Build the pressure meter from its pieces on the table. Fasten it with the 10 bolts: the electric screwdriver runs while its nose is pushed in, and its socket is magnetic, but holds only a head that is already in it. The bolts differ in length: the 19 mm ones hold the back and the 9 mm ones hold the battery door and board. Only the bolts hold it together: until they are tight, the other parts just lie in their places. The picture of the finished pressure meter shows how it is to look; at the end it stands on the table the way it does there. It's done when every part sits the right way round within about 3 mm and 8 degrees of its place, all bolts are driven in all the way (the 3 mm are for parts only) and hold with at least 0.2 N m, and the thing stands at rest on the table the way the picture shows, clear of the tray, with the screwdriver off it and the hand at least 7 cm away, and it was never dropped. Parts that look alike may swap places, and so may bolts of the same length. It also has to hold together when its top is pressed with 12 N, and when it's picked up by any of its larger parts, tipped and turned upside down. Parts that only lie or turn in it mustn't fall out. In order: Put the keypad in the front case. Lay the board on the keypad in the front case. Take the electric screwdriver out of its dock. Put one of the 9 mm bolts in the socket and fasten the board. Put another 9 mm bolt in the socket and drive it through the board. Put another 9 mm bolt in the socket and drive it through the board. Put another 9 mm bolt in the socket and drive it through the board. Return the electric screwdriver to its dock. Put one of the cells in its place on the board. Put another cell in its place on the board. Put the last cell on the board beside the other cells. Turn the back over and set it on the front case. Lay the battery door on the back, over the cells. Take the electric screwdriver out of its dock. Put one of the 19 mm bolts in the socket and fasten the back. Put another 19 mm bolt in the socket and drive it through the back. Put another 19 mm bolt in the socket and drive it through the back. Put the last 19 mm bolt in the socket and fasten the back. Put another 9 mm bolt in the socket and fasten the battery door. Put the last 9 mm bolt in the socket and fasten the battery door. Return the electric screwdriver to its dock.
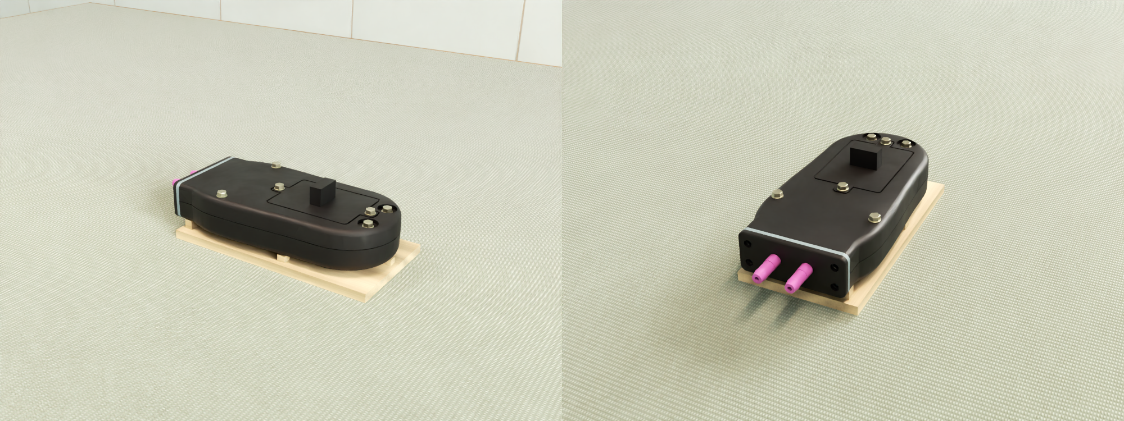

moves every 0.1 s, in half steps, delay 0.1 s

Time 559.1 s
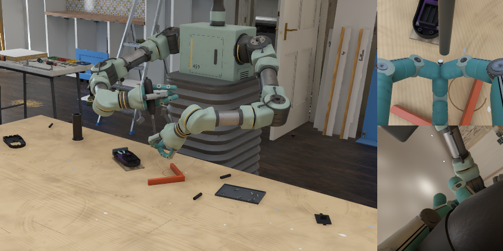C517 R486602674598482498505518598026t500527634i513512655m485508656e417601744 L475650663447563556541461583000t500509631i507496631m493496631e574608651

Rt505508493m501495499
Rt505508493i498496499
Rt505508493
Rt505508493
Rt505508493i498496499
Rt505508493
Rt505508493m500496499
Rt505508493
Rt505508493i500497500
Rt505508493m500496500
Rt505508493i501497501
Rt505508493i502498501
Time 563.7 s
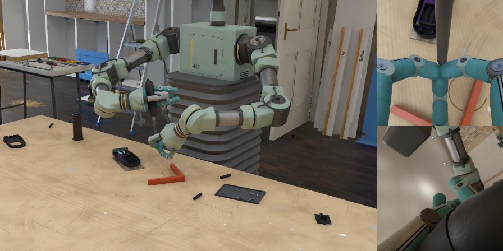C517 R487604672598483496507519598027t500527635i514514656m485508655e418601743 L475650663447563556541461583000t500508632i507496631m493496631e574608651

Rt505508493
R501500504t505508493
R501500504t505508493i497496499
R501500504t505508493
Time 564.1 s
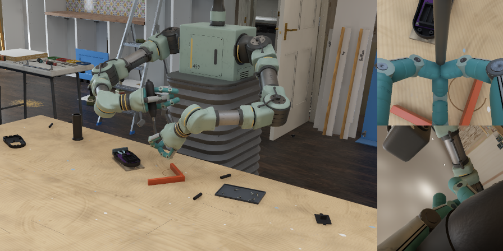C517 R487605672599483496508519598026t500527635i513513655m485508655e418602744 L475650663447563556541461583000t500508632i507496631m493496631e575608651

R501500504t505508493i497496499
Rt505508493
R499498504t505508493i497495499
R499498504t505508493
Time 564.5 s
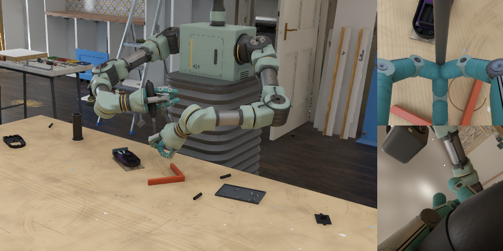C517 R487605672599483496508519598025t500527635i512512655m485508655e418602744 L476650663447563556541461583000t500508632i507496631m493496631e575608651

R499500506t505508493
R492500514493500495500t505508493
R482500524485500487500t505508493m501497499
R472502534478500480500t505508493i498496500 L500496502
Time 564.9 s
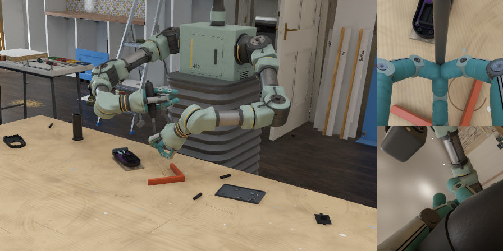C517 R486605673598481496508521597024t500527635i512512655m485508655e418603744 L476650663447563556541461583000t500508632i507496631m493496631e575608651

R467502539473500475500t505508493
R465504541473500475500t505508493
R467504539473500475500t505508493i498496499m501497500
R470506536475500478500t505508493i497495499
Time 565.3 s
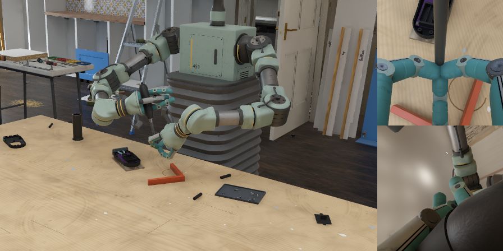C517 R480606679594466500512534593026t500527635i514514656m485508655e419610748 L475650663447563556541461583000t500508632i507496631m493496631e574608651

R474506532478500480500t505508493i496494499m500497500
R482502524t505509493i496494499
R492494512495500495500t505509493i498495499 Li496503497
R503486504503498504500t505510491i498494499
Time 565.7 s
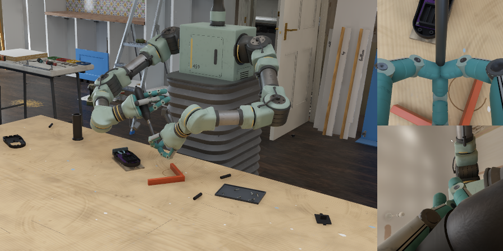C517 R478607682591460502515540590024t500524638i513514656m485508656e420614750 L475650663447563556541461583000t500508632i507496631m493496631e574608651

R506480499506498509500t505510491i499494499 Lm503502499
R508476498508500511500t505510491i498493499 Lt500498499
R506474499508500511500t505509492i500494499e485470499
R504478499508502509500t505510492i500495499 Lt500497498i496501498
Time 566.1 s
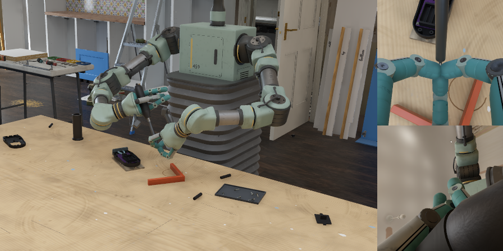C517 R479604681593463501513536592025t500526635i512512656m485509656e418611750 L476650663447563556541461583000t500508632i507497631m494497631e575607651

R502484502504500507500t505509492m500496499 L501498504t500497498i495501498m504502498
Rt505509492 Lt500496498i495502497m505502497
R501498504498500500500t505510491i501496499 L500496502t500496497i494502496
Rt505509492i501496498 L500496502t500495497i493503496m506503496
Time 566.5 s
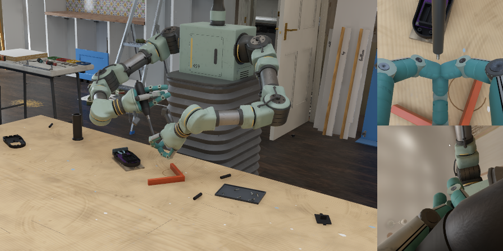C517 R478603681594465501513536592024t500527635i512512656m486508655e417609750 L476650663447563556541461583000t500507632i506497631m494497631e575607651

Rt505509492m500496500 Lt500495497i493503495m507504496
R503498504t505509493i502496498m500495500
Rt505508493i502497498m499496500 Lt500495497i493503495
Rt505509492 Lm507504495
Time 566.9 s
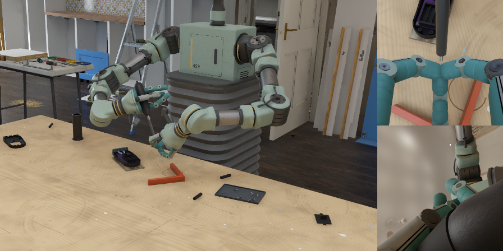C517 R479604681593464501513536592023t500525636i511510653m485509656e418610750 L476650663447563556541461583000t500507632i506498631m494497631e574607651

Rt505509491i502498499
Rt505509492i502498500m500495499
Rt505508493i504499501
Rt505508493i502499501
Rt505508493i503500502
Rt505508493i501498501m499496500
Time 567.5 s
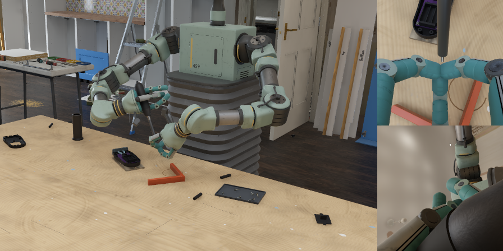C517 R479604681593464501513536592025t500527634i513512654m484508656e418610750 L476650663447563556541461583000t500507632i506498632m494497631e574607651

Rt505508493
Rt505508493i499497500
Rt505508493i499497500
Rt505508493i498497500
Rt505508493m500496499
Rt505508493
Rt505508493
Rt505508493i499497500
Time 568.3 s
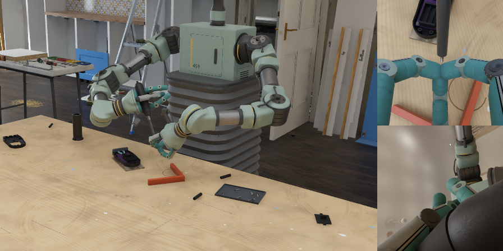C517 R479604681593464501513536592024t500527634i511511654m485507655e418610750 L476650663447563556541461583000t500507632i506498632m494497631e574607651

Rt505508493m500496500
Rt505508493i500498500
Rt505508493i501498501m500497500
Rt505508493
Rt505508493i500497500
Rt505508493i497495499
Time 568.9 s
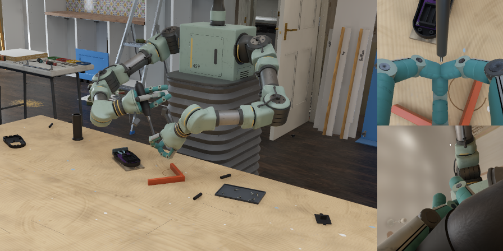C517 R479604681593464501513536592029t500527634i516515657m484508656e418610750 L476650663447563556541461583000t500507632i506498632m494497631e574607651

Rt505508493i495493498
Rt505508493i494493498m501496499
Rt505508493i499496499
Rt505509493i502497500m501496499
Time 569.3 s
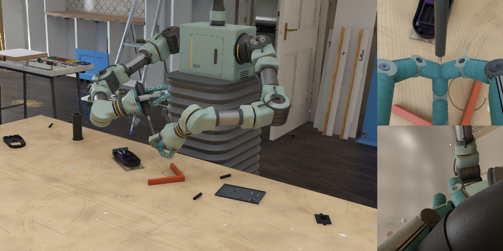C517 R479604681593464501513536592024t500526636i512513656m485508655e418610750 L476650663447563556541461583000t500507632i506498632m494497631e574607651

Rt505509493
Rt505509492
Rt505510491
Rt505510491i502496499
Rt505509492i502496499
Rt505510492i502496499
Rt505509492i502496499
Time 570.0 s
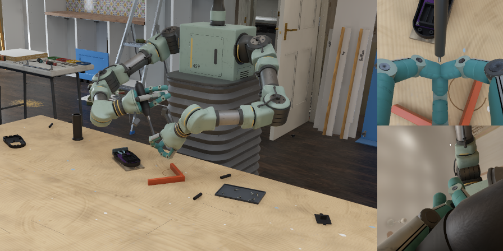C517 R479604681593464501513536592024t500526636i513513656m485508655e418610750 L476650663447563556541461583000t500507632i506498632m494497631e574607651

Rt505509492i503496498
Rt505510491m499497500
Rt505509492i500495497
R497490507t505508493i504498499
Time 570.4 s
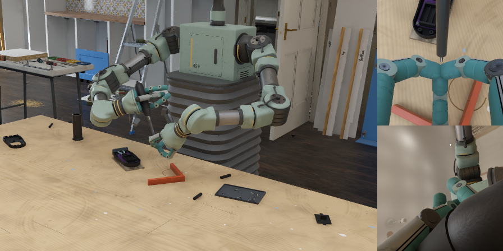C517 R479604681593464501513536592025t500527635i512511654m485508655e418610750 L476650663447563556541461583000t500507632i506498632m494497631e574607651

R490482512502502502500t505508493i508501501m500496500
R480482514508506500500t505508493i509502502 L506496499t500496497m506504496
R470492514518512498500t505508493i501498501 L515496491498500500500t500499499i498500498m502501498
R459506510526520499500t505508493i498497500 L512500500494498503500t500504500i503497500m497498500
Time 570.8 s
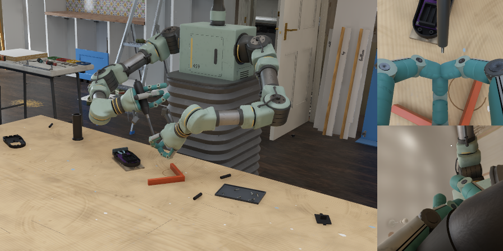C517 R476602683593464496516531594029t500527635i517513655m483509656e415609753 L477650662447563556541462583000t500507632i506497632m494496631e575607651

R453516509532526498500t505508493i496496500 L500508522489496506500t500505501i504496501m496497501
R449520508536528499500t505508493i497497500 L484516554485494509500
R447522508538530497500t505508493m502494498 L472520575482494512500i502499501m498499501
R442524507540530496500t505508493i497497500 L468522584480494514500
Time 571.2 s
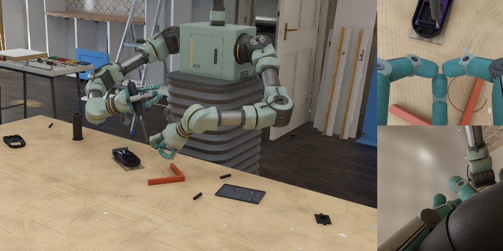C517 R469605683591465478529516595027t500527635i514512655m484509656e409610765 L475652667443565551540468586007t500512633i510494632m490494632e578609652

R442524507540530496500t505508493i500499500 L464524589479494516500
R442524507540530498500t505508493i499498500 L463524591479494516500
R442524505540530498500t505508493i497496499m500496499 L461522593479492516500
R442522505540530498500t505508493m499497500 L461520593478492514500
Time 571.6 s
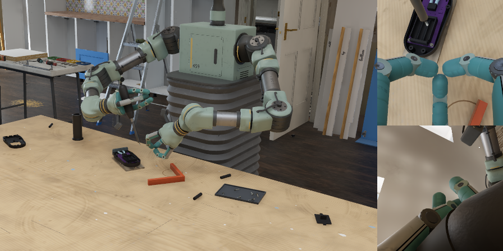C517 R460609683585470457543495590025t500527635i514513655m486506654e405609776 L469656680436565541540482590007t500512633i510494632m490494632e577615655

R442522505540530498500t505508493 L461522593480492514500
R444522505540530498500t505508493i497496499m499498501 L460520589480494514500
R444524507540530498500t505508493m501497500 L463520581482494514500
R448530506538530499500t505508493m501497500 L462518567486496511500
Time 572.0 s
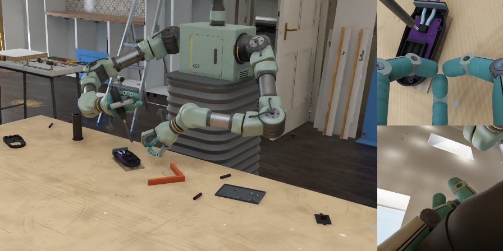C517 R449614683575481437558474577026t500527635i512512655m484508656e401606787 L462660695430564531537495593007t500512633i510494632m490494632e572622659

R452542505535528499500t505508493 L465520550489496508500
R464550505528522499500t505508493m501496499 L466522535
R478554502t505508493i498496500m504494498 L466522525
R492550502510506500500t505508493m506493497e505514495 L473516518
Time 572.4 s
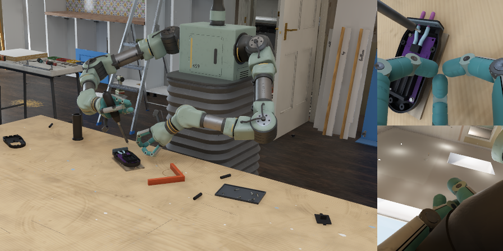C517 R444621683568489427565464567026t500527635i512512655m484509656e400605793 L457663700428563528536499593007t500512633i510494632m490494632e567628664

R500544500t505509493i498496499m506493497 L483510509
R504532499t505509492m499497499 L493502505
Rt505510491m497497499
Rt505510491i499496500m496497499
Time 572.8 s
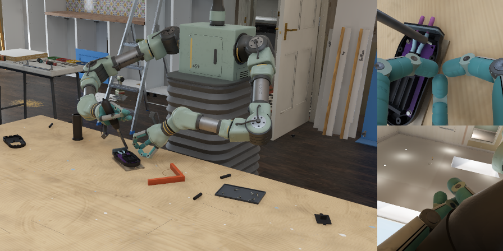C517 R443628683567490427566463565023t500526635i511512655m487508655e401608792 L454665701428563528536499593007t500512633i510494632m490494632e564629665

Rt505510492m497497498
Rt505509492i499496499m497497498
Rt505509492i499496499m501494497
Rt505510491m496497499
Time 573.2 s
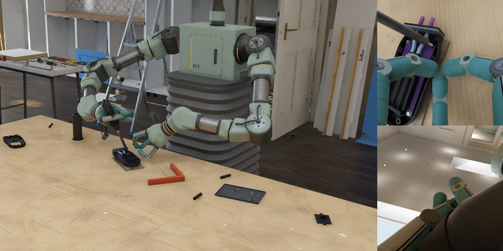C517 R443628683567490427566463565023t500527635i512512655m487507654e401608792 L454665701428563528536499593007t500512633i510494632m490494632e564629665

Rt505509492i499496499m493499501
Rt505508493m492500501
Rt505508493m492501502
Rt505508493i500496500m500497500
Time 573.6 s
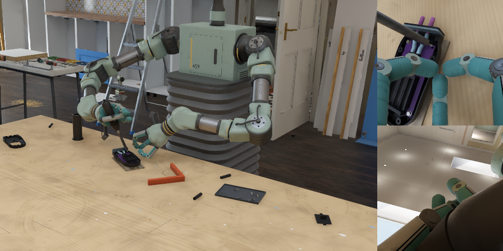C517 R443628683567490427566463565027t500527635i511512655m481508655e401608792 L454665701428563528536499593007t500512633i510494632m490494632e564629665

Rt505508493i499496500
Rt505508493i500496500m503496500
Rt505508493m502497500
Rt505508493
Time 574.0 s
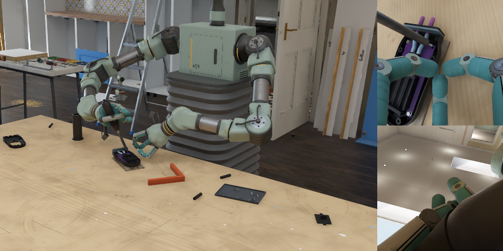C517 R443628683567490427566463565028t500527635i514513656m483509656e401608792 L454665701428563528536499593007t500512633i510494632m490494632e564629665

Rt505508493i500497500m500498500
Rt505508493m500498500
Rt505508493m501498500
Rt505508493i500497500m503497499
Rt505508493i498496499
Rt505508493m503496499
Rt505508493m503495499
Rt505508493i499497499m503495499
Rt505508493i499497499
Rt505508493
Rt505508493
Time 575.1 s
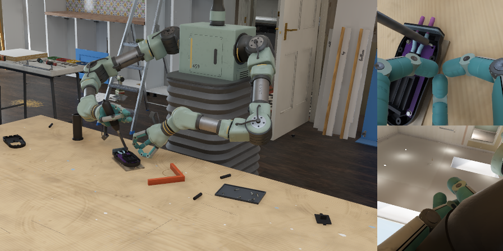C517 R443628683567490427566463565023t500527635i511511654m486508655e401608792 L454665701428563528536499593007t500512633i510494632m490494632e564629665

Rt505508493i498497499
Rt505508493m501496500
Rt505508493
Rt505508493i498497499m501496500
Rt505508493m500496500
Rt505508493i499497500
Rt505508493m503494499
Rt505508493m505493498
Rt505509493i502498501
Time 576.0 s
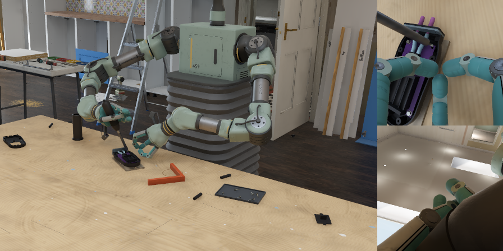C517 R443628683567490427566463565026t500527635i510511655m482510657e401608792 L454665701428563528536499593007t500512633i510494632m490494632e564629665

Rt505509493i502499501
Rt505510491i502499501
Rt505510491i502498500m502495498
Rt505510491i502498500
Rt505510492i498496499
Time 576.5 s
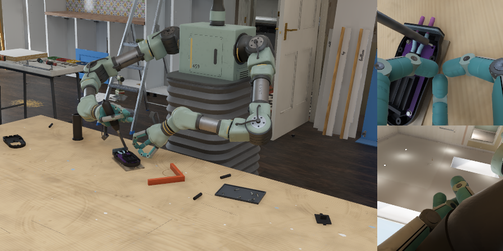C517 R443628683567490427566463565026t500526636i516515657m486507655e401608792 L454665701428563528536499593007t500512633i510494632m490494632e564629665

Rt505509492i498495499
Rt505510491i500496499
Rt505510491i499495499m499496500
Rt505509492i501496499
Rt505509493i500495499
Rt505508493
Rt505510491i502497499m500496500
Rt505510491i503497499
Rt505510492i503497499
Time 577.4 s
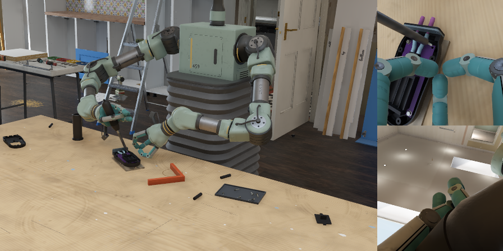C517 R443628683567490427566463565024t500525637i512513656m484508656e401608792 L454665701428563528536499593007t500512633i510494632m490494632e564629665

Rt505509492i503497499
Rt505509492i504497499m501496499
Rt505510491i505498499
Rt505510491i506498499
Rt505509492i504498498
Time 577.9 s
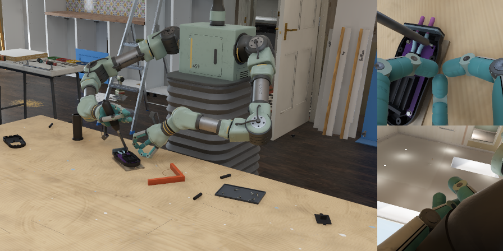C517 R443628683567490427566463565026t500527635i515512655m485507655e401608792 L454665701428563528536499593007t500512633i510494632m490494632e564629665

Rt505508493i508501500
Rt505508493i501499500
Rt505508493
Rt505508493i498497500m500497500
Rt505508493i498498500
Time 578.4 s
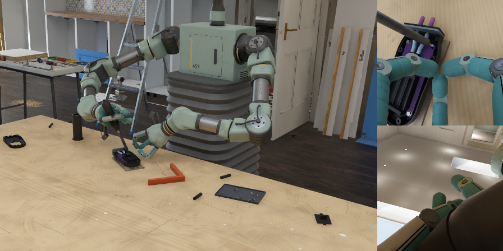C517 R443628683567490427566463565028t500527635i516513654m484508656e401608792 L454665701428563528536499593007t500512633i510494632m490494632e564629665

Rt505508493i498498500
Rt505508493i498498500
Rt505508493i498498500
Rt505508493i498498500
Rt505508493i497498500
Rt505508493
Rt505508493i497497500m502496499
Rt505508493i500498500
Rt505508493i498496500
Rt505508493m502497499
Rt505508493i497495499
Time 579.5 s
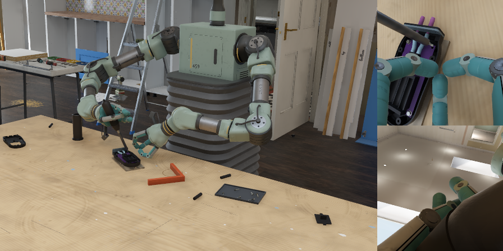C517 R443628683567490427566463565026t500527635i514514656m486508655e401608792 L454665701428563528536499593007t500512633i510494632m490494632e564629665

Rt505508493
Rt505508493
Rt505508493i498496499m500497500
Rt505508493
Rt505508493m500497500
Rt505508493
Rt505508493
Rt505508493m501496499
Rt505508493
Rt505508493m501496499
Rt505508493
Rt505508493i499497500
Rt505508493m501496500
Rt505508493
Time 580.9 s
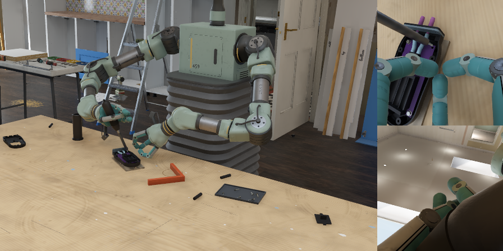C517 R443628683567490427566463565026t500527635i513513656m484509656e401608792 L454665701428563528536499593007t500512633i510494632m490494632e564629665

Rt505508493
Rt505508493m501496499
Rt505508493m503494499
Rt505508493
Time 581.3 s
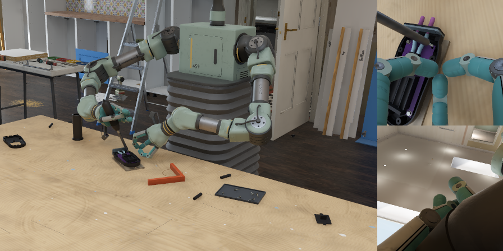C517 R443628683567490427566463565027t500527635i513513656m483509656e401608792 L454665701428563528536499593007t500512633i510494632m490494632e564629665

Rt505509493m503494498
Rt505509493i498495499
Rt505510491
Rt505510491i498495499m501495499
Rt505510491
Rt505509492m500495498
Rt505510492m500495498
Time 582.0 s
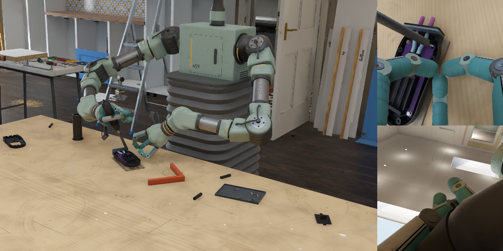C517 R443628683567490427566463565024t500526635i512512655m485508656e401608792 L454665701428563528536499593007t500512633i510494632m490494632e564629665

Rt505509492m499495498
Rt505510491
Rt505510491m498496498
Rt505508493m498497498
Rt505508493m499497498
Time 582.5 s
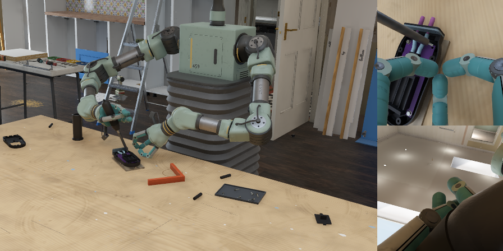C517 R443628683567490427566463565024t500527634i512512655m486506654e401608792 L454665701428563528536499593007t500512633i510494632m490494632e564629665

Rt505508493
R502496500t505508493m496499500
R502496498502500500500t505508493i499497500m498499501
R502496498502500498500t505508493m496500501
R502498498504500497500t505508493
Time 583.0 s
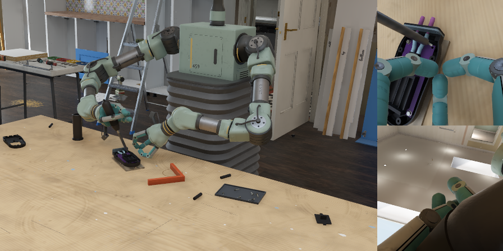C517 R443628683567490427566462565026t500527635i514513656m485507653e401608792 L454665701428563528536499593007t500512633i510494632m490494632e564629665

R502498498t505508493m500498501
R502498498t505508493i496495498
R502498498t505508493
R502500500t505508493i498496499m501498500
